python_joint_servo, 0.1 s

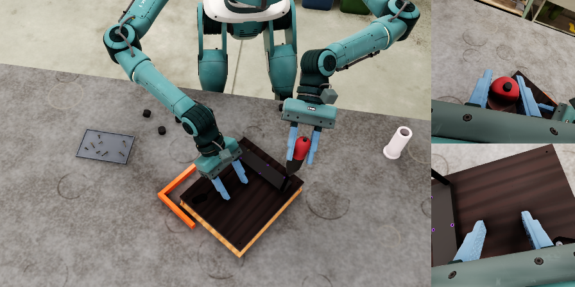R joints 78 36 -85 75 -99 48 1, 649 -137 826, 48 39 -79, 63 -78 0, 56. L joints 91 17 -82 77 -132 57 57, 680 -4 1006, 79 -27 -55, -26 -96 9, 33. Torso joints 291. Base. Camera 1154 -239 1830, -54 6 -84, 10 100 0
right.servo_j([1.362, 0.622, -1.478, 1.314, -1.736, 0.836, 0.011])
right.gripper.move(0.056)
left.servo_j([1.595, 0.289, -1.431, 1.340, -2.301, 0.995, 0.993])
left.gripper.move(0.033)
torso.move(0.291)
base.move(0.000, 0.000, 0.000)

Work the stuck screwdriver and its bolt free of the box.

right.servo_j([1.345, 0.603, -1.489, 1.280, -1.736, 0.831, -0.003])
left.servo_j([1.597, 0.291, -1.439, 1.350, -2.315, 1.003, 0.994])
left.gripper.move(0.010)
torso.move(0.290)
